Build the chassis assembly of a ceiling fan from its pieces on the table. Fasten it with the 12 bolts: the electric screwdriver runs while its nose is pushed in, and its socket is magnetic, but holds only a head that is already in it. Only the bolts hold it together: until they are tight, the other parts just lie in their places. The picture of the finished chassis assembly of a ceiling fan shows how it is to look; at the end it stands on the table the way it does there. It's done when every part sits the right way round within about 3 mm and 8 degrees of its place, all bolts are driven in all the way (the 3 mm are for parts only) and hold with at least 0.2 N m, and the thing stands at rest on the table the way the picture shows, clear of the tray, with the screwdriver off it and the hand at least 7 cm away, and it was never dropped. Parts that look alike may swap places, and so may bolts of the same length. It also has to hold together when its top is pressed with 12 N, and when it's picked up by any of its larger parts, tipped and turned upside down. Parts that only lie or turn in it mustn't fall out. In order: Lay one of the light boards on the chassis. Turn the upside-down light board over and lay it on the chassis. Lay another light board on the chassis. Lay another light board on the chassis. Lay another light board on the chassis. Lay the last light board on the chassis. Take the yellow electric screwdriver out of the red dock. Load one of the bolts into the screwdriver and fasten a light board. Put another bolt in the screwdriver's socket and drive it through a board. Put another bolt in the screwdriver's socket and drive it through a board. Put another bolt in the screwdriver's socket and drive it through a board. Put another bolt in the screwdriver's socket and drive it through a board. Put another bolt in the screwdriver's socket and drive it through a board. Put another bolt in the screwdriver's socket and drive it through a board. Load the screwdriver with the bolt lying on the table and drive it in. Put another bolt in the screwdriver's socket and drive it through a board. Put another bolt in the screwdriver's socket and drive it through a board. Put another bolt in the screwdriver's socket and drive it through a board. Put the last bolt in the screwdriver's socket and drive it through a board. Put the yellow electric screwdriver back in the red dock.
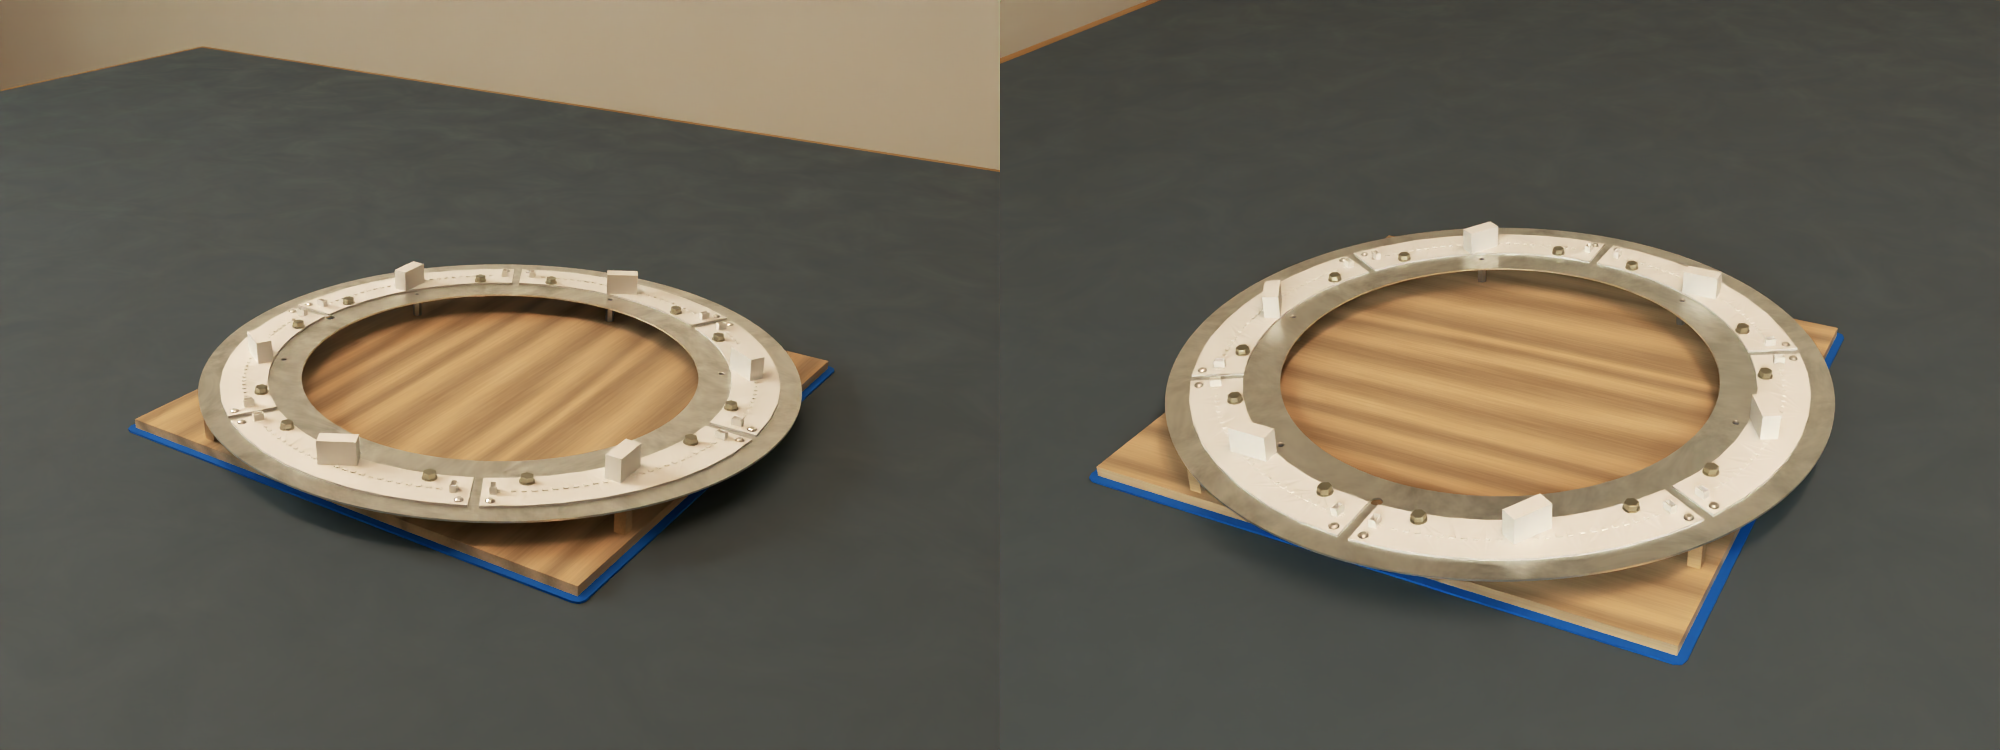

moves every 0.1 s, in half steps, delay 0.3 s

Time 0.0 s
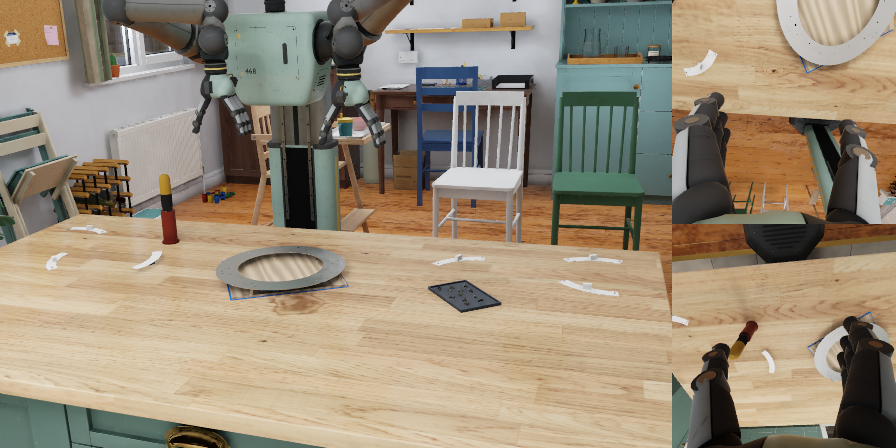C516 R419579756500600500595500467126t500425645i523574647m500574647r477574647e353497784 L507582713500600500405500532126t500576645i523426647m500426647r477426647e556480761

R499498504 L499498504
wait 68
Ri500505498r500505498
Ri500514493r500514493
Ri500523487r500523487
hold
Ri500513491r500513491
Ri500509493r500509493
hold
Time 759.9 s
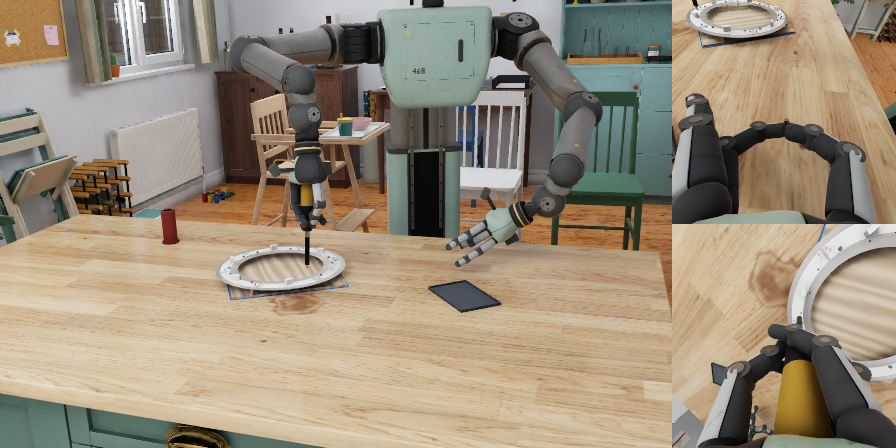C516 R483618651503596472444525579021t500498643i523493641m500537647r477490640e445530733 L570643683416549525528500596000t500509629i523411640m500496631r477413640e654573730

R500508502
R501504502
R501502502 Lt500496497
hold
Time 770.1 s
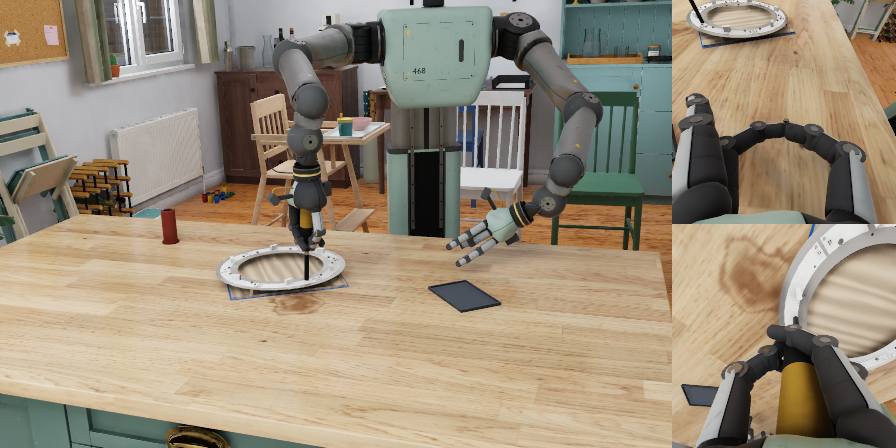C516 R482627644500600502444498583021t500496644i523492640m500534648r477492641e473532712 L570643683416549525528500596000t500509629i523411640m500496631r477412640e654573730

hold
hold
hold
hold
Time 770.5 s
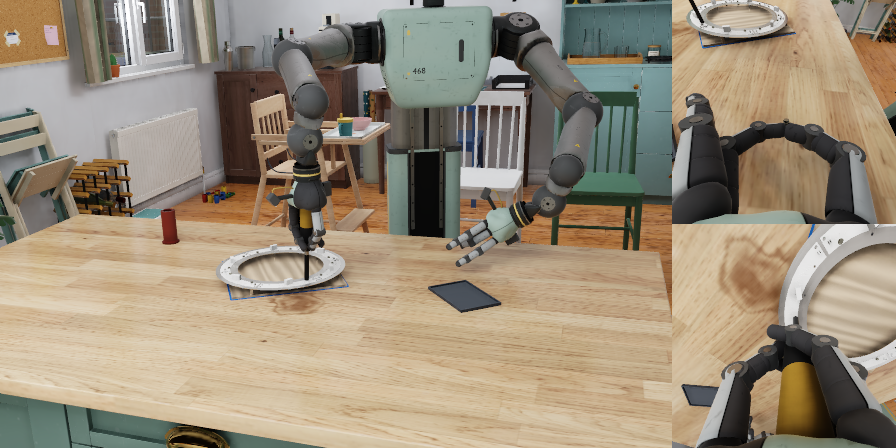C516 R482627644500600502444498583021t500496644i523492640m500534648r477493642e473532712 L570643683416549525528500596000t500509629i523411640m500496631r477412640e654573730

hold
hold
Rr500502501
Rt500524484
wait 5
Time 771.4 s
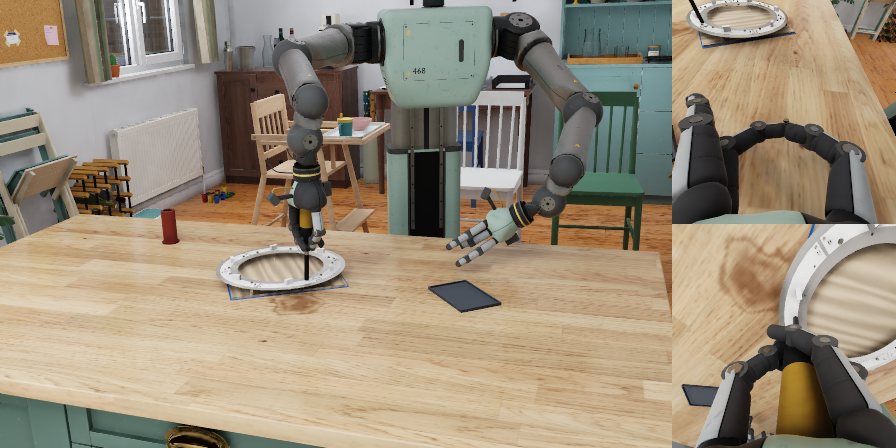C516 R482627644500600502444498583021t500496644i523492641m500534648r477495644e473532712 L570643683416549525528500596000t500509629i523411640m500496631r477412640e654573730

Rr500501501
hold
hold
Ri500501501
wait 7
Rm500476493
hold
hold
Rr500501501
hold
Rt500525483
hold
hold
R496504509
R496502509
R495496511e512492495 L497496503
R497488512 L497494503
R502478517502498500500 L497494505
R513468524501494496500e483476508 L496492507
R530462535499490489500t500524484 L494490509e494498499
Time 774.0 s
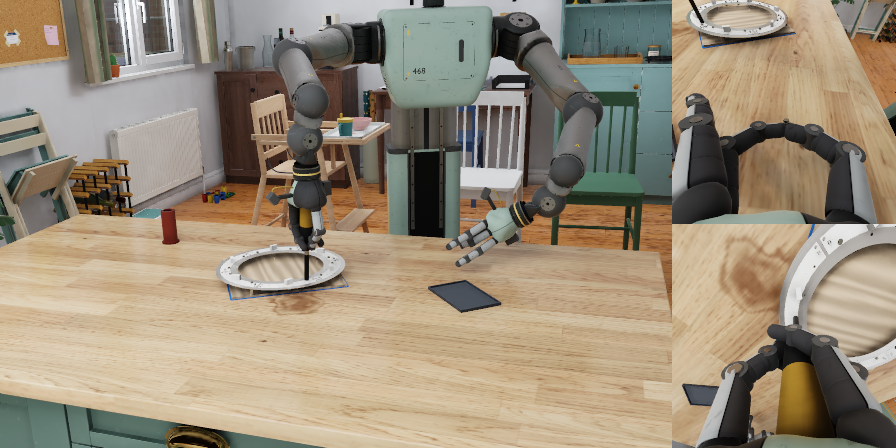C516 R482626644501600502444498583021t500495644i523492641m500534648r477495644e472530713 L570643683416549525528500596000t500509629i523411640m500496631r477412640e655573730

R548464545494486484500m500474493r500499499e449484530 L497492505
R563470551489480477500 L495490503e489488495
R571482561488476472500e434508549 L492496506
R577480563488476472500 L495494505e502510500
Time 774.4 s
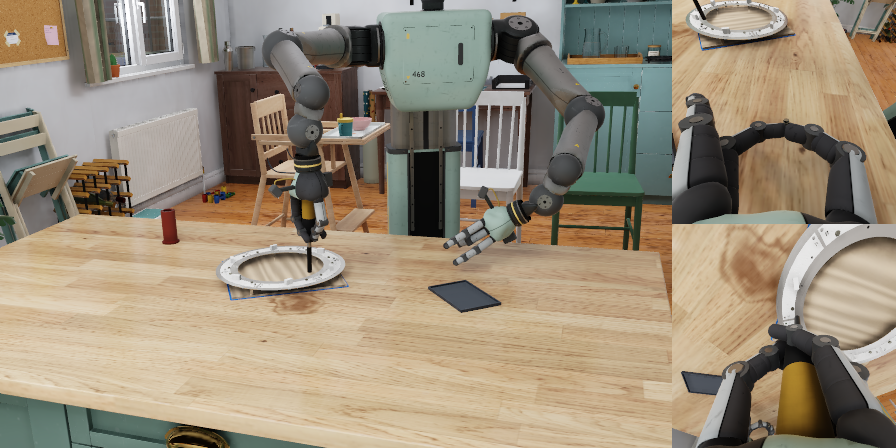C516 R488619650508600500438505578021t500497643i523493641m500535648r477495644e462524718 L569641684416549525528500596000t500509629i523411640m500496631r477412640e654572730

R579474561485476471500i500499499 L493486502
R576484567484476473500 L496496507
R579476561482476473500 L495488503i500496497m500504499r500502501
R579482563480476472500t500522485 L495492505t500495496i500497498m500505498r500504502
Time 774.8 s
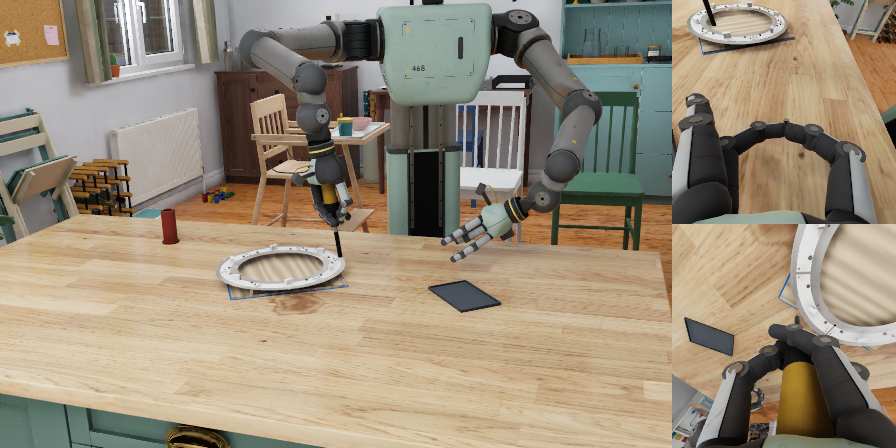C516 R502616661525597494429522567021t500497643i523493641m500535648r477495643e448528730 L567641684416549525528500596000t500509629i523411640m500496631r477412640e655574730

R579480561478476472500 L495490505i500499499r500506503
R577482563478478472500r500501500e474512539 L495490505r500506503
R579482561478480474500 L497492505r500505503e500500500
R576484558477480476500e483516527 L497494505i500499499r500504502
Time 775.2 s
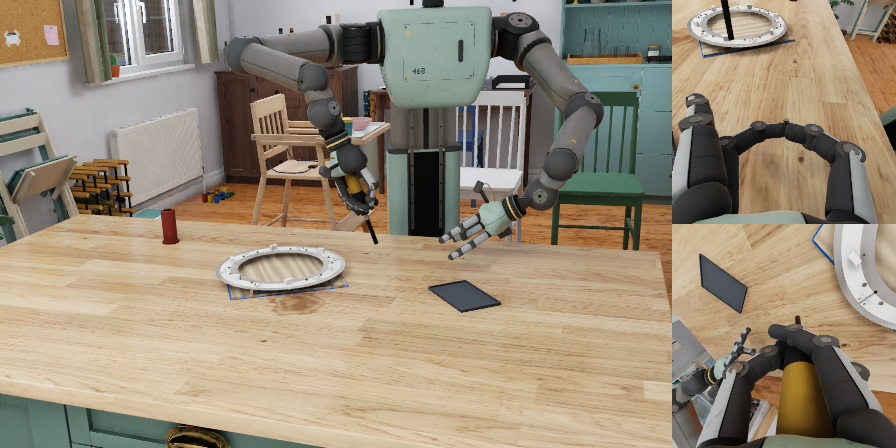C516 R519612674545588487425545549021t500497643i523493641m500536648r477495643e439531741 L566639685416549525528500596000t500509629i523411640m500496631r477415641e655573730

R573490555479482478500 L499496504
R560488540482488481500m500473493r500499500 L500490500r500502501
R544500532489492487500i500499500 L499496504
R527502517493494494500
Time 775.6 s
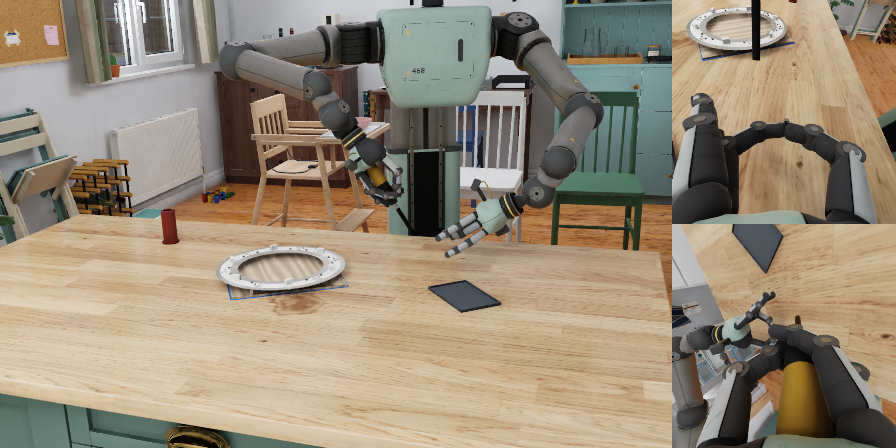C516 R536609687562576482430565529021t500497643i523493641m500536648r477496643e435534747 L564638685416549525528500596000t500509629i523415643m500496631r477420644e656574731

R515502508497498497500
R507500504
hold
hold
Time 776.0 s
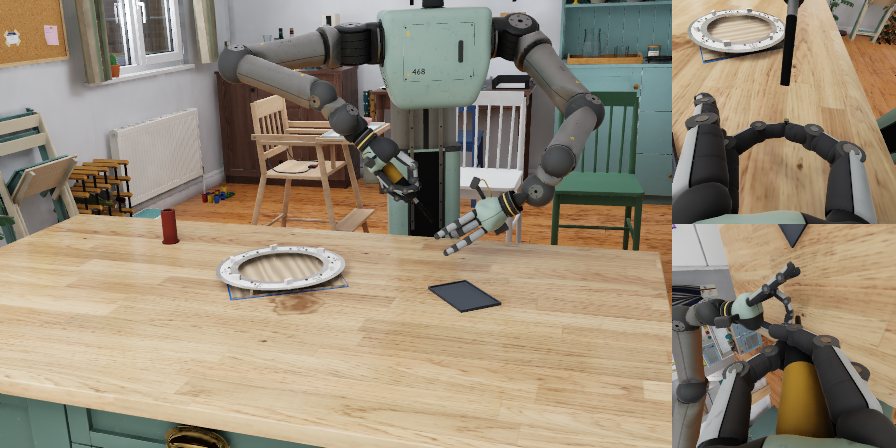C516 R544609691569569480433572519021t500497643i523493641m500536648r477495644e434537748 L564637685416549525528500596000t500509629i523416643m500496631r477422645e656574731

hold
hold
hold
hold
hold
Ri500498499
hold
Rr500500501
hold
hold
Rr500499499
hold
hold
hold
hold
hold
hold
hold
hold
hold
Rt500521486
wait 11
Lt500494495
hold
hold
hold
hold
hold
hold
hold
hold
L499498504500500502500
L489496503498502508500
L478496505498504516500
L476492504499504514500
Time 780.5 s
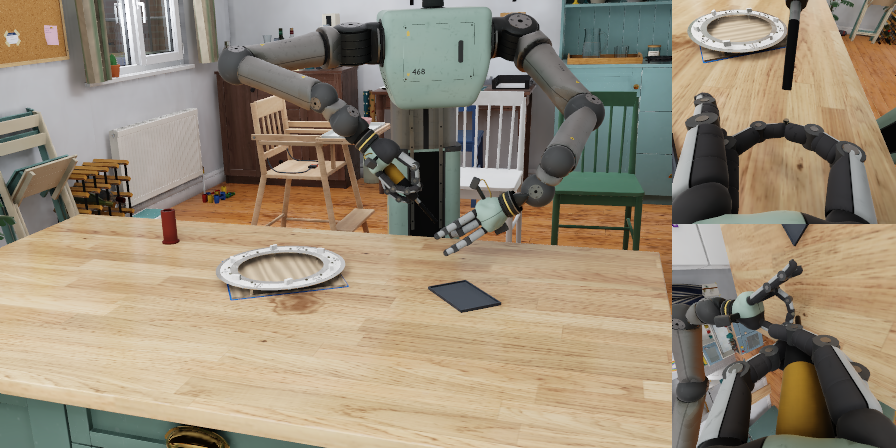C516 R544609692570569479434573520021t500497643i523493641m500536648r477495644e434537748 L564637685416548525528500596000t500509629i523416643m500496631r477422645e656574731

L482486508
L488482507
L492486506
L495488505
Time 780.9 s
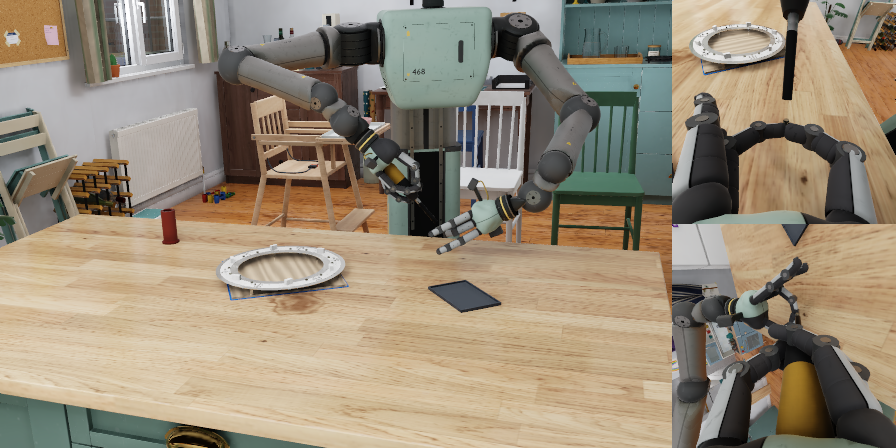C516 R544609692570569479434573520021t500497643i523493641m500536648r477495644e434537748 L560636686413542526530503595000t500509629i523416643m500496631r477422645e653575730

Rm500473492 L497490503
L497492503
L497492503
L499494506t500495496m500504499
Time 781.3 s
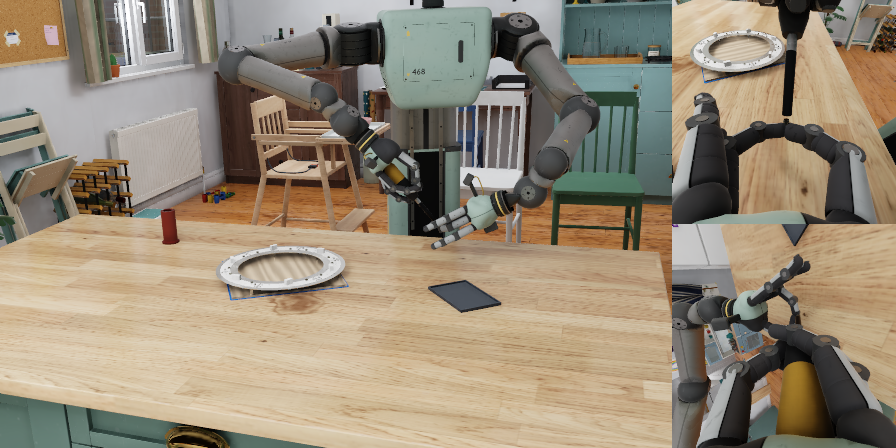C516 R544609692570569479434573520021t500497643i523493641m500536648r477495644e434537748 L557633686413542526530503595000t500509629i523416643m500496631r477422645e653575730

L499496506t500496497i500493496m500503499r500497499
L497498503i500492495r500494497
L497500503i500491494r500493497
R502498500507508498500t500520487 L499498504496500491500r500494497
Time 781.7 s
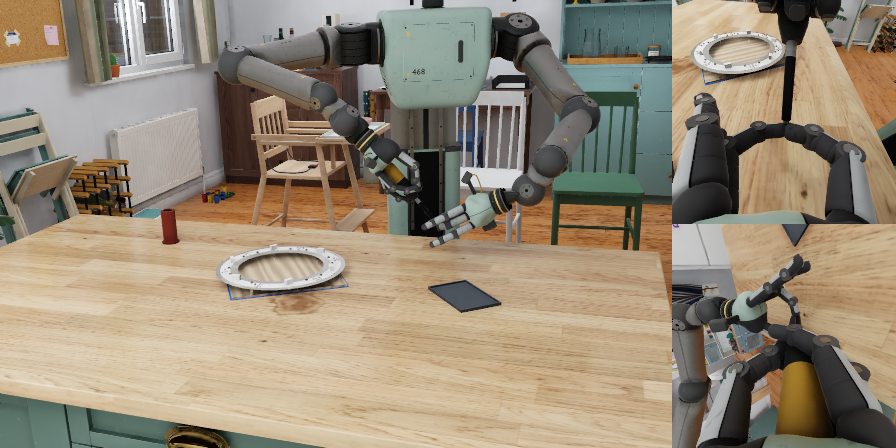C516 R544609692570569479434573520021t500497643i523493641m500536647r477495644e434537748 L557632687413542526530503595000t500509629i523416643m500496631r477422645e654575731

R502498499516520494500 L501496504493500478500i500496497
R501498496520526493500 L501492502491498471500r500498498
R500498498522528493500 L501492502489498468500
R499500498525532492500 L501492502490500473500m500504498r500501500
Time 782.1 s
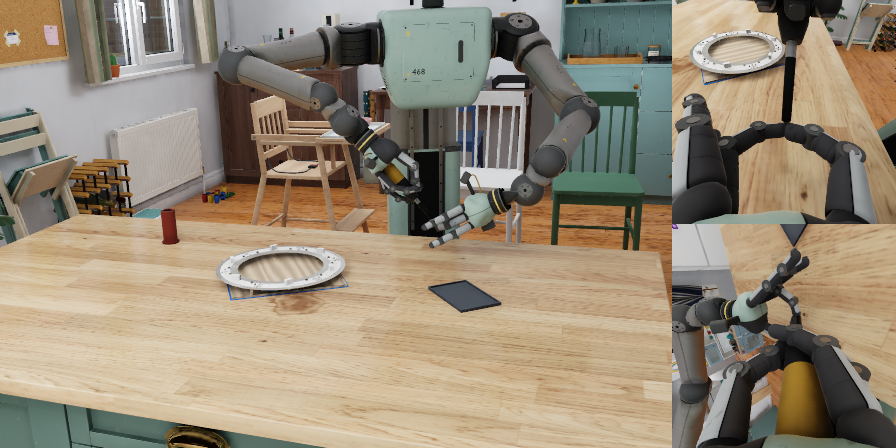C516 R544609691570569479437573528021t500498643i523493641m500536647r477495644e434537748 L557633687416549525530503595000t500509629i523409639m500495631r477414641e654575730

R499500498527534490500 L501494502493500480500t500495496i500499499m500505497r500503502
R499500498530536489500 L501494502495500486500t500494496i500501500m500507497r500505503
R499500498532538489500 Lr500506503
R499502498532540489500 Lt500497499i500499500m500508495
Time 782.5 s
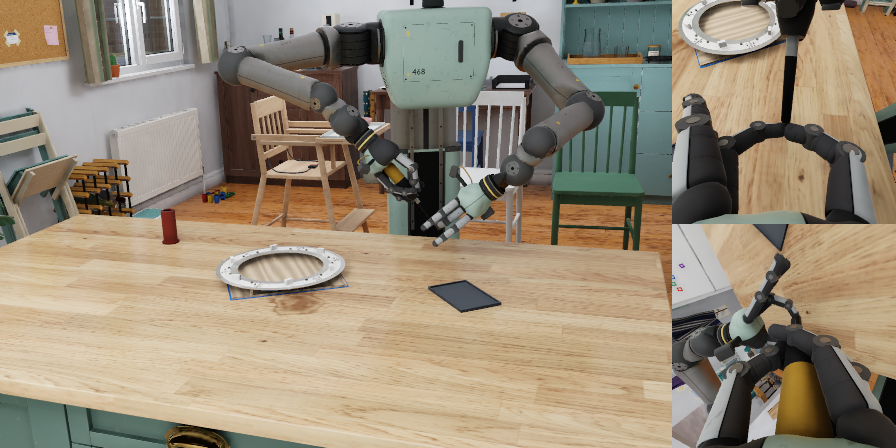C516 R543609690569568475451568555021t500498643i523493641m500536647r477495644e434538749 L557632687428566521530503595000t500509628i523409639m500495631r477414641e655571729

R499500498532542489500e503498497 Lt500496499m500508495r500504502
R497500497534542488500i500498498m500472492 Lt500498499i500496497m500505497r500500501
R496500499534542488500 L501498502t500497499m500505497r500498499
R496502501533540490500i500498499 L501500502i500501500m500506496
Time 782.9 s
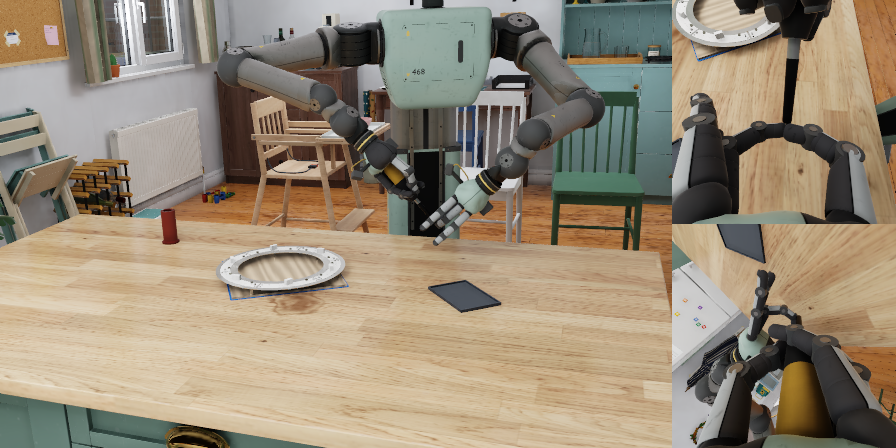C516 R543610689567569472473557578021t500498643i523493641m500536647r477495644e434538750 L557632687429568520530503595000t500508628i523413641m500497630r477420644e655570728

R498500501530538489500i500499500 Lt500496498i500503502m500507496r500500499
R500498502520526493500 Li500505503r500502501
Li500506503
R501496502 Li500504502r500502501
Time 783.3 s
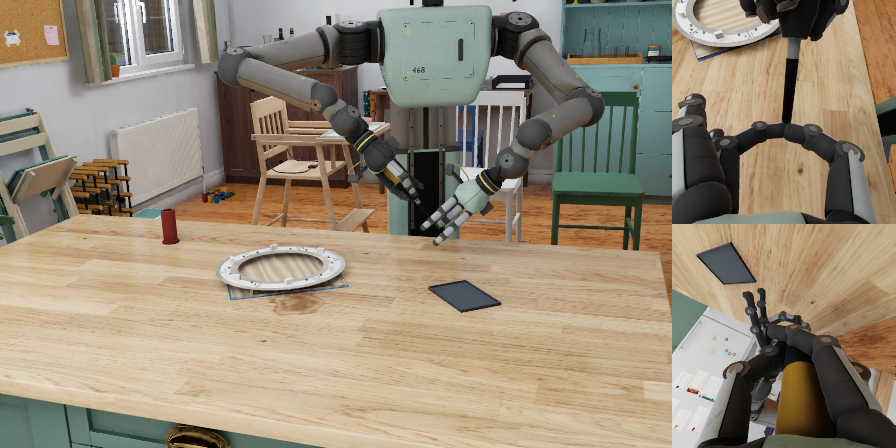C516 R541611689563571469508534594021t500498643i523492641m500536647r477495644e434539750 L557632687429568520530503595000t500508628i523412640m500497630r477419643e655570728

L501500502i500503502r500502501
Li500504502
Li500503501
Li500501500
